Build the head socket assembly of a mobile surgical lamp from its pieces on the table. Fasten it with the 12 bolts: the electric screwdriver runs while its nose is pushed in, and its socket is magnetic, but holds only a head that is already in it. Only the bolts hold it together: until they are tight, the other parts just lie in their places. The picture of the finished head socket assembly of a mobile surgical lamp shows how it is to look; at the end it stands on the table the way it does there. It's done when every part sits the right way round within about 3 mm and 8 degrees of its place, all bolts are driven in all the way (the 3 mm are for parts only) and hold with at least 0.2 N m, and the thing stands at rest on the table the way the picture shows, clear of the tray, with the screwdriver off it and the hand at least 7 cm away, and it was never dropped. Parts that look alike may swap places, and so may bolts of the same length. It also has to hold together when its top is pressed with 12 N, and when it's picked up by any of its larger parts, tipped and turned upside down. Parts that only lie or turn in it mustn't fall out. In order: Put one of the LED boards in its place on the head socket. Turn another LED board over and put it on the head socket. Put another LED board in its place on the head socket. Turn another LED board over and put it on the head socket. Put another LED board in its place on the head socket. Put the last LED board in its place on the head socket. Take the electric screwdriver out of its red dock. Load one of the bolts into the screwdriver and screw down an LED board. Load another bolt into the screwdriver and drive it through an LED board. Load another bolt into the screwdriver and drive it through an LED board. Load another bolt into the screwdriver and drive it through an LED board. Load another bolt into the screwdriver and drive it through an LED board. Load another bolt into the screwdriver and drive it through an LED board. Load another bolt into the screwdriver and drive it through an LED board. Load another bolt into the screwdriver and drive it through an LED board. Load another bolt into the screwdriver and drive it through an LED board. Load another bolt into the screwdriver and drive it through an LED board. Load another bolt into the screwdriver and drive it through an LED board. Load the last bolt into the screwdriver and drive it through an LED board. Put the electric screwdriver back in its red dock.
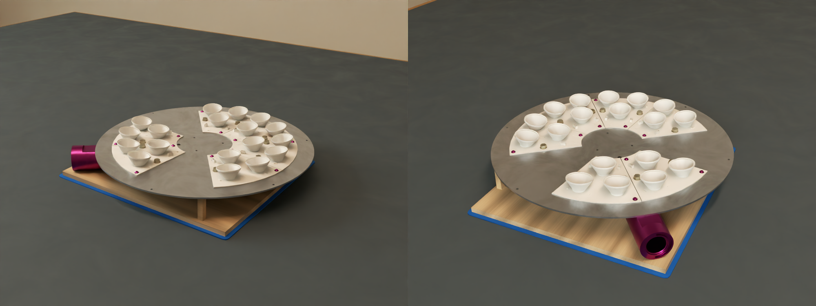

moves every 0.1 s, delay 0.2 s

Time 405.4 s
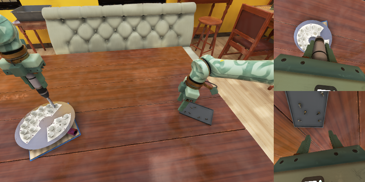C546 R554627352485599499463493407056e606545300 L406592345497600500599503513032e386536273 E492546

R523507506501527493500
R514509503501517496500
R507509500500508498500
R502507500
hold
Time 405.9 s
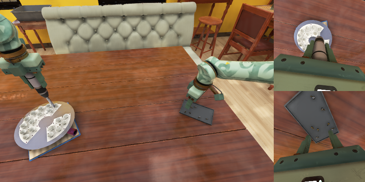C546 R565630355497600504426501433056e608544299 L406591344497600500599503513032e386536273 E492546

hold
hold
hold
hold
hold
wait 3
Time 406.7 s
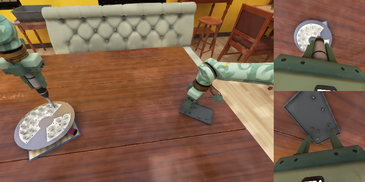C546 R565631355498600504425501433056e607545299 L406591344497600500599503513032e386536273 E492546

hold
hold
hold
hold
hold
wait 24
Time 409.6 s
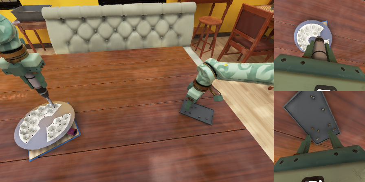C546 R565631355498600504425501433056e607545299 L406591344497600500599503513032e386536273 E492546

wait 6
R500500499501500500460 L500499499
R500500500501501500460 L501502499
R500500500500501500460 L501505499
R500500499500501500486 L500506499
R500502499500501500500 L500504499
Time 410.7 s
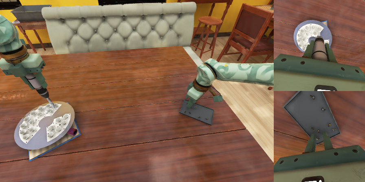C546 R565632356498600505425501434016e607545299 L406593344497600500599503513032e386537273 E492546

R500503499500502500500 L500502499
R500503500 L500501499
R500504500
R500504499 L501499499
R500503499
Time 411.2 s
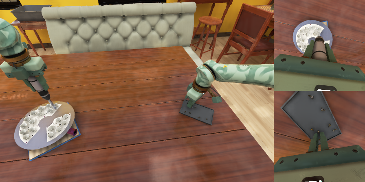C546 R565633356498600505423501436009e607546299 L406595344497600500599503513032e386538273 E492546

L501499500
L500499501
R500500500 L499499500
L499498499
L499498497
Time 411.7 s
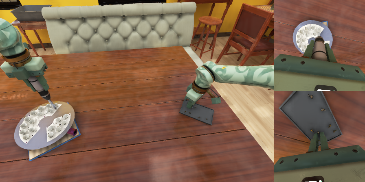C546 R565634356498600504423501436009e607547300 L406595344496600500599503513032e386538273 E492546

R500500499 L501498498
L502499499
L501500500
hold
hold
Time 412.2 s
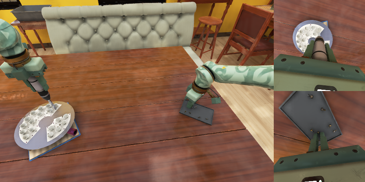C546 R565634356498600504424501436008e606547300 L406595344496600501599503513032e386538273 E492546

L500498500
hold
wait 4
R500500499500500501503
R500500499500500501503
R500500499500500500496
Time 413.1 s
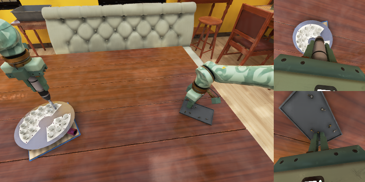C546 R565634356498600505424501436008e607547300 L406596344497600500599503513032e386538273 E492546

hold
hold
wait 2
L500499499
R500500500500500500495 L500501499
L500502499
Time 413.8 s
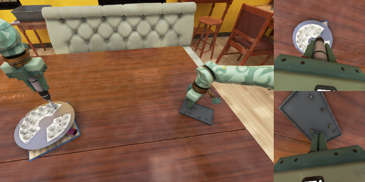C546 R565634356497600504423501436003e607547299 L406596344497600500599503513032e386538273 E492546

L500502499
L500503499
L500504500
L500504499
hold
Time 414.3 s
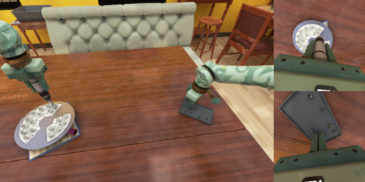C546 R565634356497600504423501436002e606547300 L405597344497600500599503513032e386539273 E492546

L501504499
L501504500
hold
L500503500
L499503500
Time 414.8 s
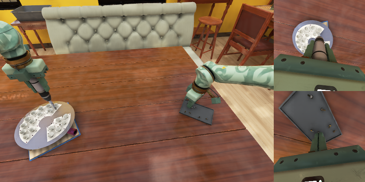C546 R565634356497600504423501436002e606547300 L406597344496600500599504513032e386539273 E492546

hold
L500503499
hold
hold
L500504500
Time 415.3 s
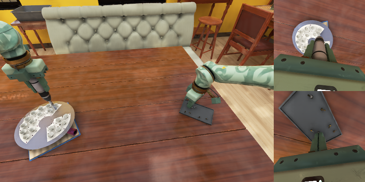C546 R565634356497600504423501436002e606547300 L405597344497600500599503513032e386539273 E492546

hold
hold
hold
hold
hold
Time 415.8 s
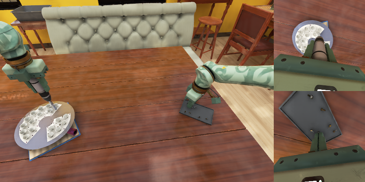C546 R565634356497600504423501436002e606547300 L405597344497600500599503513032e386539273 E492546

L500503499
hold
hold
hold
L500504499
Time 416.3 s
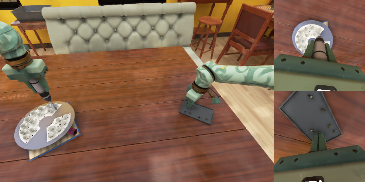C546 R565634356497600504423501436002e606547300 L405597344497600501599503513032e386539273 E492546

hold
hold
L500503500
hold
hold
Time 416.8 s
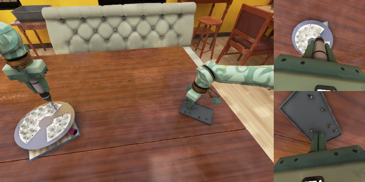C546 R565634356497600504423501436002e606547300 L405598344497600500599503513032e386539273 E492546

hold
hold
hold
hold
hold
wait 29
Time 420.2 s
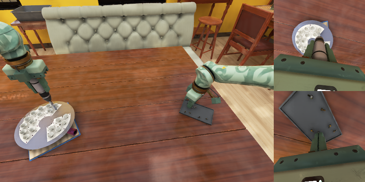C546 R565634356497600504423501436002e606547300 L405598344497600500599503513032e386539273 E492546

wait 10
R500499500
R500496500 L500502499
R498492499500498501500 L500501499
R492488497500490502500 L500499499
R485486495499481504500 L500496500
R476488492498470507500 L500493499
R468491489499460510500 L502489499500499500500
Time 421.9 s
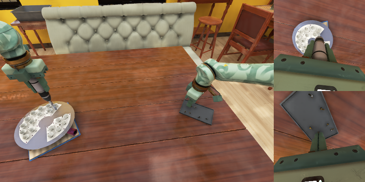C546 R563630355495600504431499428002e607546299 L405597344497600500599503513032e386539273 E492546

R461495487501454512500 L506483497500496500500e501488500
R458498486502451514500 L510482495500494500500
R456499486504450516500 L513482493500490500500
R456499486506450518500 L517482492500487500500
R456498486509451519500 L521483490500486500500
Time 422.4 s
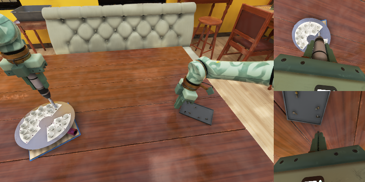C546 R541627346473596490515494401002e602548302 L409590343497600500597503523032e386534273 E492546

R457498486511452520500 L523486489500485500500
R458498486513454522500 L525491488499484500500
R457497486515455524500 L526494488499484500500
R457497486517456525500 L527497487500485500500
R457498486519458526500 L528498487500485500500
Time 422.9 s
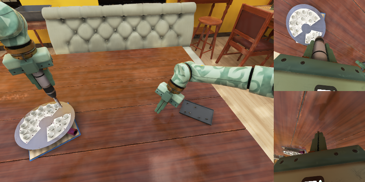C546 R521626338455586477579526444002e595554305 L420584338497600499588504547032e386529272 E492546

R457498486520460527500 L528498487500484500500
R459497486522462528500 L527498488500485500500e507488504
R459497486524463530500e479519501 L527498488500485499500
R459498486525466531500 L528498488500484499500
R459497486525469531500 L528498487500484500500
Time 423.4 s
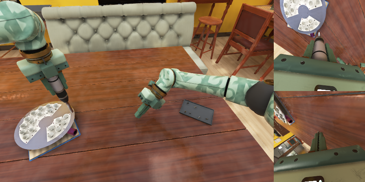C546 R499626331438570464566571525002e585563306 L435584331496600498571504570032e389523274 E492546

R460497486526471531500 L527499486499485500500
R460496487528473532500 L527498487500485500500
R461497487528475532500 L526499487500485500500
R464498488528478532500 L524499488500486500500
R466499489527481531500 L522500490500487499500
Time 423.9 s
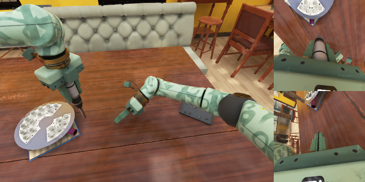C546 R477625325426549453492562578002e570574305 L449584325497600497547504588032e395518277 E492546

R471502491524484527500 L517503493500491500500
R478504492519488522500 L511505495500494500500
R486504495513492515500 L506506497
R492503497508496509500 L502506498
R497501498504498504500 L500504499500500500500
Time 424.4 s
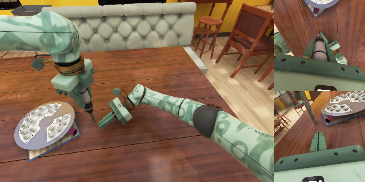C546 R461627320422531446447511584002e553582301 L458586321498600497530504595032e400515280 E492546

L500502499
hold
R500500500
hold
hold
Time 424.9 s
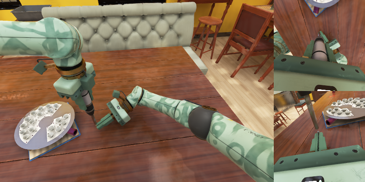C546 R459627320421530446444503583002e549582300 L458588321498600497530504595032e400517281 E492546

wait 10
L500499499
L500502499
L500505499
L500505500
L500504500
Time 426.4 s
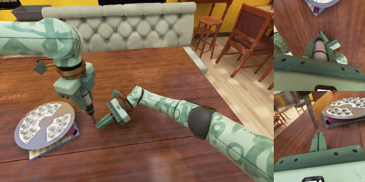C546 R459627320421530446444503583002e549582300 L458589321498600497530504595032e400517281 E492546

L500502499
L500501499500501500500
L500500500500510500500
L500500500500522500500
L500500500500528500500
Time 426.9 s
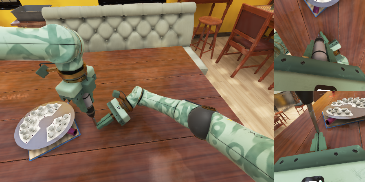C546 R459627320421530446444503583002e549582300 L458591321498600497531504595032e400519281 E492546

L500500499500530500500
L500499499500530500500
L500500499500530500500
L500500500500529500500e498507500
L500500500500529500500
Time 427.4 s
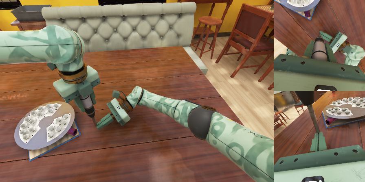C546 R459628320421530446444503583001e549582300 L459592321497600498576504564032e398525282 E492546

L501500499500530500500
R501498499 L501500499501530500500
R500498499500500501500 L500500499501530500500
R500498499 L500500500500529500500
L500500500500529500500
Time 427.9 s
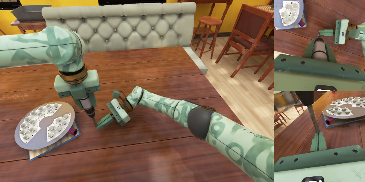C546 R459628320421530446444503583001e549582300 L460592321496600500598504519032e398529282 E492546

L501500500501530500500
L501500499501530500500
L500499500501529500500
L500499500500530500500
L500499500500530500500
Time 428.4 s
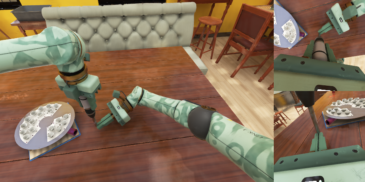C546 R459628321421530446444503583002e549582300 L460593321497600502593504463032e397535283 E492546

L501499499501530500500
L501499499501529500500
L500499500501519500500
L500499500500507500500
hold
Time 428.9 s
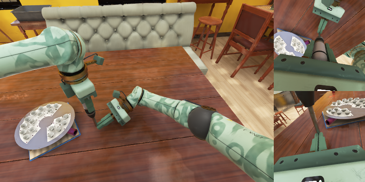C546 R459628321421530446444503583001e549583300 L460593320498600503559503419032e397540283 E492546

L500499499501500500500
hold
L500498500
hold
hold
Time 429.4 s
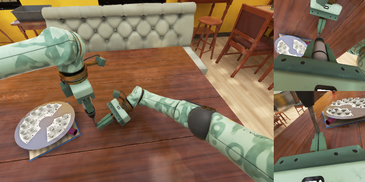C546 R459628320421530446444503583001e549583300 L460593320499600503553503416032e397541283 E492546

hold
hold
hold
R500500499500500500519
hold
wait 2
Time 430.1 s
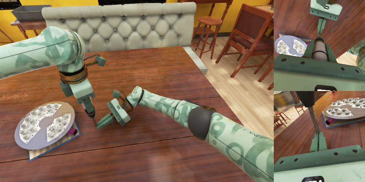C546 R459628320421529446444503583016e549583300 L460593320499600503554503416032e397541283 E492546

hold
hold
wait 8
R501499500 L500498499
R504498502500500499500 L498495500500499500500
R508496504499501497500 L494493502500497500500
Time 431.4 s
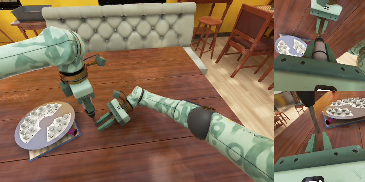C546 R459628320421529446444503583020e549583300 L460593320499600503554503416032e397541283 E492546

R513493505495503494500 L485492504500492500500
R519492507490506488500 L475492508500487500500
R526492509485510481500 L464494512500482500500
R532494510480514475536 L457496515500478500500
R537497510476518471500 L454498516500477500500
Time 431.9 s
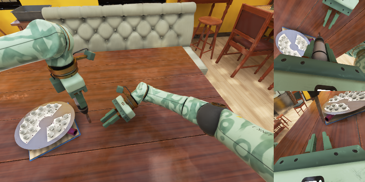C546 R466625323422535448452520585020e556581302 L452590323499600503566503425032e394539280 E492546

R540499510474522469500 L453498516500476501500
R542501511473524468500 L452498516500475501500
R544502511473526468500 L452498516501475501500e489495489
R545503512474529468500 L452499516501476500500
R546503512476532468500 L452498517501476500500
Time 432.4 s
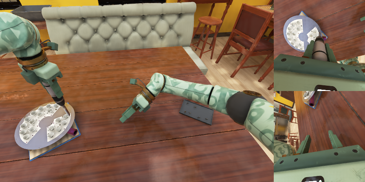C546 R488624329429556456511569571056e575572305 L426589333497600501592503461032e385537273 E492546

R546502512477534469500 L453499516500476501500
R546502513478536471500 L457500514500478501500
R546502514479538472500 L466502512501483501500
R546501513481540473500 L476503508501488501500
R547501512483542474500 L487503504500493500500
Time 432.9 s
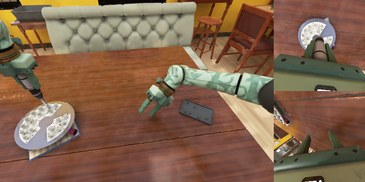C546 R513624335443576469578562509056e591561305 L401589341497600500600503504032e383536270 E492546

R547501512485543475500 L496502502500497500500
R547501513487545476500 L500500500
R547501514489546478500e514482494
R547502513492547480500
R547501513494549481500
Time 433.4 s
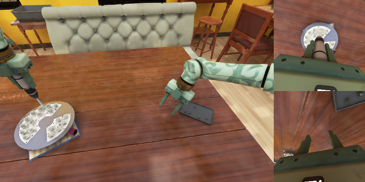C546 R537625342463592483570515430056e601551302 L395591343496600500599504513032e383538270 E492546

R548501514496550483500
R546501514498547485500
R541504512500543487500
R533507510501535490500
R523509506501524493500
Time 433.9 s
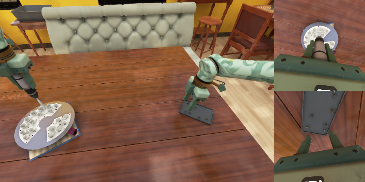C546 R561626351486599499489497401056e609545298 L395591343497600500599503513032e383538270 E492546

R513509503500513496500
R505508501500506498500
R501506499
hold
hold
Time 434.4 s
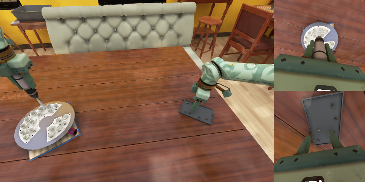C546 R569631355496600503458500409056e610547297 L395591343497600500599503513032e383538270 E492546

hold
hold
hold
hold
hold
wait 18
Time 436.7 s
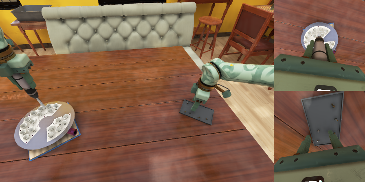C546 R569631355496600503458501409056e610547297 L395591343497600500599503513032e383538270 E492546

hold
hold
hold
hold
hold
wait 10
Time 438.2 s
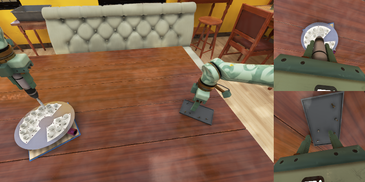C546 R569631355496600503458501409056e610547297 L395591343497600500599503513032e383538270 E492546

R500499500500500500460
R500500500500500500460 L500501499
R500500499500501500460 L500505499
R500500499500502500500 L500506499
R500501500500502500500 L500505499
R500503500500502500460 L500503500
R500504499500503500488 L500501500
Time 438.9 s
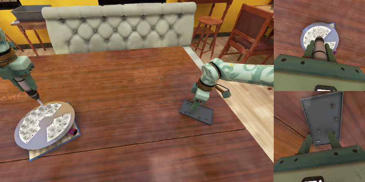C546 R569632355496600503456500410020e609547297 L395594343497600500599503513032e383539270 E492546

R501504499 L501500499
R501504499
R500503499
L501499500
R500501500 L501499501
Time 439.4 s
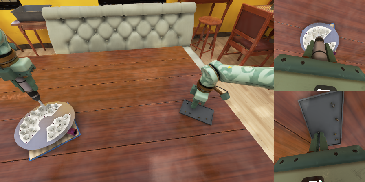C546 R569634355496600503454500411006e609548298 L395595343496600500599503513032e383540270 E492546

L500499501
L499499500
L498499498
L500498497
L501498498
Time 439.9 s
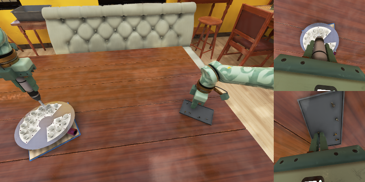C546 R569635355496600503454500411006e609549298 L395596344497600500599503513032e384540271 E492546

L501499499
L500500500
hold
hold
L501498500
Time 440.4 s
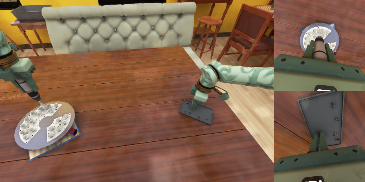C546 R569635355496600503454500411006e609549298 L395596343497600500599503513032e383540270 E492546

hold
hold
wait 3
R500500499501500500503
R500500499501500500503
hold
